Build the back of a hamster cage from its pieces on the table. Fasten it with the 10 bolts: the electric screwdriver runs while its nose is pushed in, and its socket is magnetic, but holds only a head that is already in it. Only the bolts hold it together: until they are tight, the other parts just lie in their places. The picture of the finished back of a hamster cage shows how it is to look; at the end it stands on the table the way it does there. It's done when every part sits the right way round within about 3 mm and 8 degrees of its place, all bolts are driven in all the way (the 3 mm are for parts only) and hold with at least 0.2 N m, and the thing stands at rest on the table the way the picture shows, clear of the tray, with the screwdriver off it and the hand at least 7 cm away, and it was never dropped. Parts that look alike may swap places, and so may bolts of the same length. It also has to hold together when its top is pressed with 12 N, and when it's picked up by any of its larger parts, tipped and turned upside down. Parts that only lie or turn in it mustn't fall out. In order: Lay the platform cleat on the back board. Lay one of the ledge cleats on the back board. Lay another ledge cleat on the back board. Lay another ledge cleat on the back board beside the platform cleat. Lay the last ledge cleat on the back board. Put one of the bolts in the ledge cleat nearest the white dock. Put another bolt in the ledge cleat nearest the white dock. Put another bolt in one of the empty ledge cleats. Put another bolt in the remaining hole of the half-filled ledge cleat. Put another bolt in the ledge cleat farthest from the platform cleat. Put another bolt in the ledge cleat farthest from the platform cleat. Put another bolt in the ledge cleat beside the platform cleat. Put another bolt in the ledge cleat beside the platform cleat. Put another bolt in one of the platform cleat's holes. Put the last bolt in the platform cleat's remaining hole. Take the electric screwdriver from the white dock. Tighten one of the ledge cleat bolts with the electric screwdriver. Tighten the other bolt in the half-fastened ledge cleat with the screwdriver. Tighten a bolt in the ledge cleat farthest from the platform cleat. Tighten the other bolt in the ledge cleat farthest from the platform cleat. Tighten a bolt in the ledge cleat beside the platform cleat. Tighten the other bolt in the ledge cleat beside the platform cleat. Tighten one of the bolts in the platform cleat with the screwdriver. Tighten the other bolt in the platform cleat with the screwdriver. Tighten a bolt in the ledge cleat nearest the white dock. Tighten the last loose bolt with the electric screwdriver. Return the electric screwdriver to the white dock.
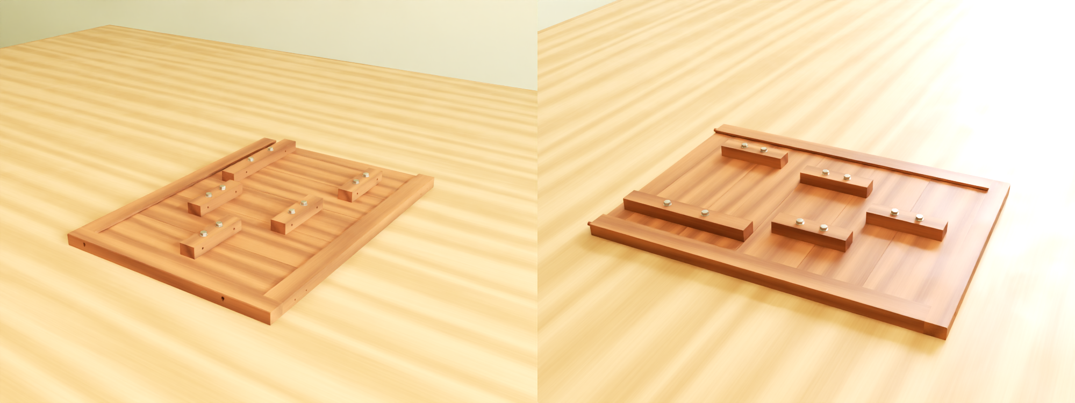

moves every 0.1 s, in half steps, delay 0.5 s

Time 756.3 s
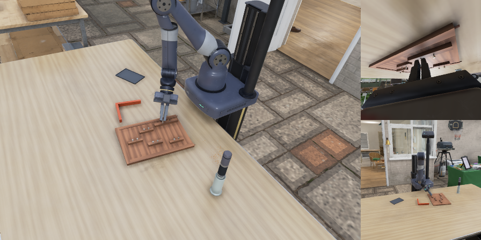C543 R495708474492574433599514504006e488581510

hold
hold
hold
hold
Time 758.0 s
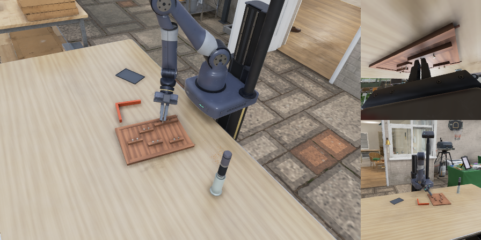C543 R495708474492574433599514504006e488581510

hold
hold
hold
hold
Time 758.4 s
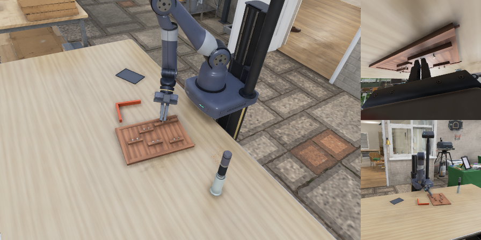C543 R495708474492574433599514504006e488581510

hold
hold
hold
hold
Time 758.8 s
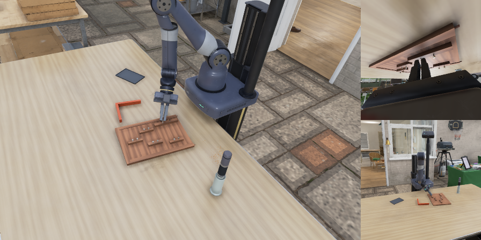C543 R495708474492574433599514504006e488581510

hold
hold
hold
hold
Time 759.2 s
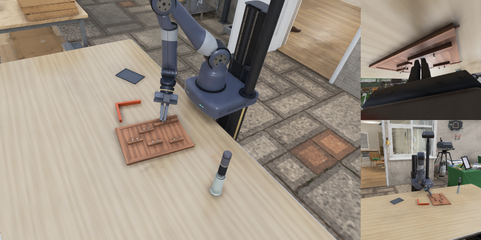C543 R495708474492574433599514504006e488581510

hold
hold
hold
hold
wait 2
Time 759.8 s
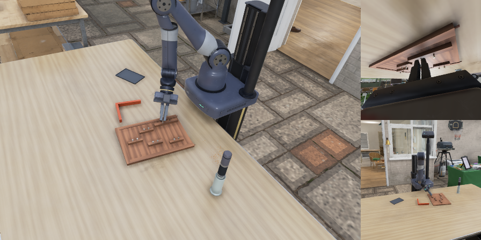C543 R495708474492574433599514504006e488581510

hold
hold
hold
hold
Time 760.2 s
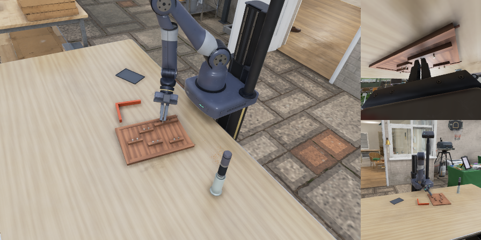C543 R495708474492574433599514504006e488581510

hold
hold
hold
hold
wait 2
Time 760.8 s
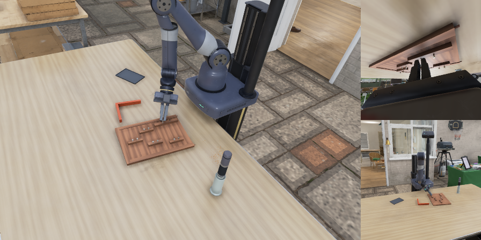C543 R495708474492574433599514504006e488581510

hold
hold
hold
hold
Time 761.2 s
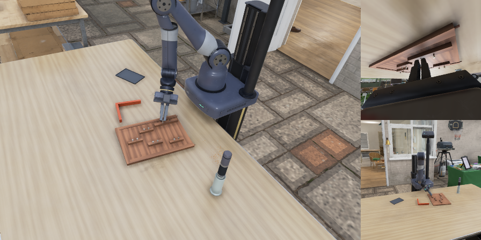C543 R495708474492574433599514504006e488581510

hold
hold
hold
hold
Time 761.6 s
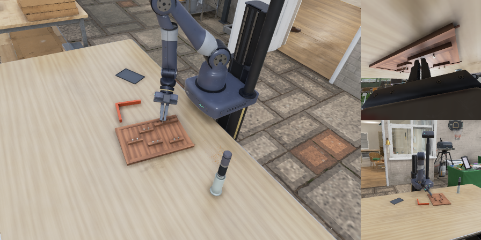C543 R495708474492574433599514504006e488581510

hold
hold
hold
hold
hold
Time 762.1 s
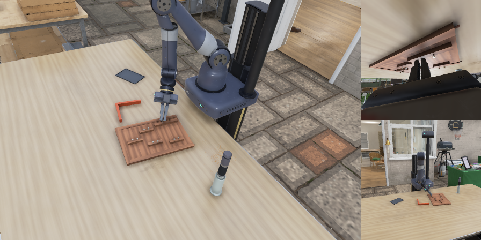C543 R495708474492574433599514504006e488581510

hold
hold
hold
hold
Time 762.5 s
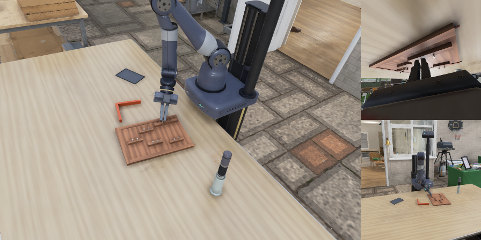C543 R495708474492574433599514504006e488581510

hold
hold
hold
hold
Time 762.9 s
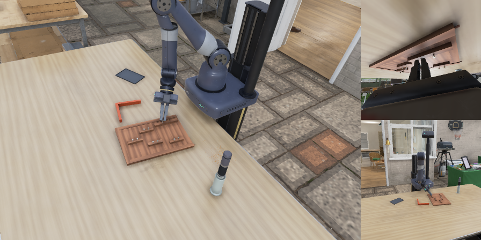C543 R495708474492574433599514504006e488581510

hold
hold
hold
hold
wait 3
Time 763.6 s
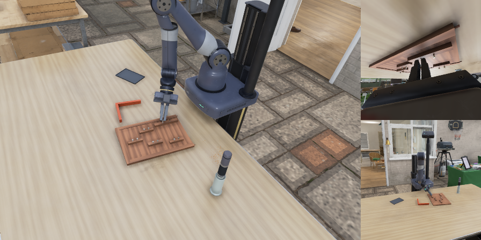C543 R495708474492574433599514504006e488581510

hold
hold
hold
hold
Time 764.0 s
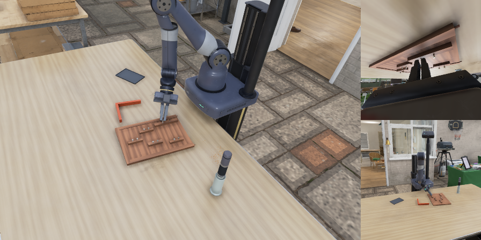C543 R495708474492574433599514504006e488581510

hold
hold
hold
hold
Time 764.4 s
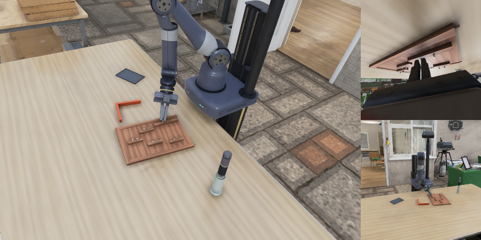C543 R495708474492574433599514504006e488581510

hold
hold
hold
hold
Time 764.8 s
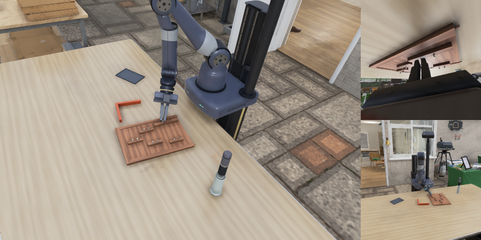C543 R495708474492574433599514504006e488581510

hold
hold
R500502500
R500500500
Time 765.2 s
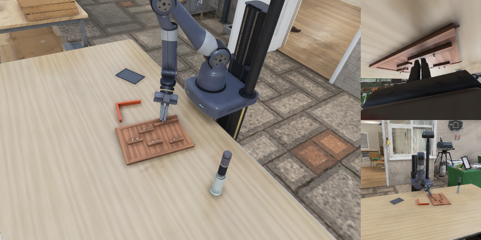C543 R495708474492574433599514504006e488581510

R500498502
R500496502
R500498502
R500500502
R500502502
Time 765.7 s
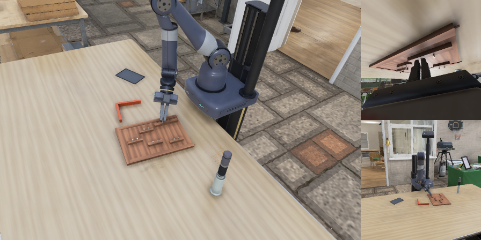C543 R495708474492574433599514504006e488581510

R500504502
hold
R500502500
R500502500
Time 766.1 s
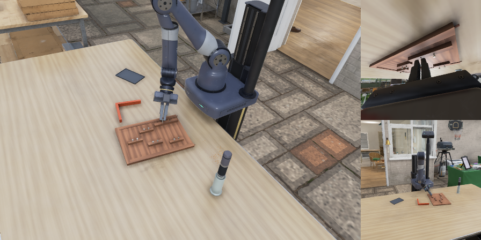C543 R494708474492575434599514504006e489580510

hold
hold
hold
hold
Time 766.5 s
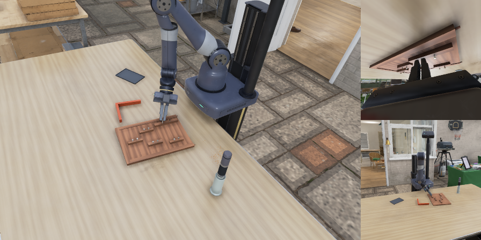C543 R494709474492575434599514504006e488581511

hold
hold
hold
hold
